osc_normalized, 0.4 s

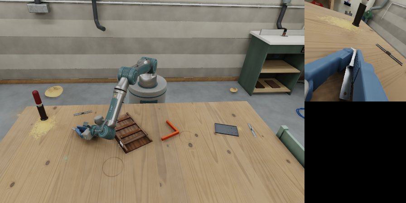R 548 -484 782, -53 -78 -32, -84 53 10, 7. Base. Camera 1534 -146 1654, -82 10 -56, 10 99 3

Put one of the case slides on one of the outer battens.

[0.002, -0.003, 0.067, 0.000, 0.000, 0.000, 0.83, 0.000, 0.000, 0.000]
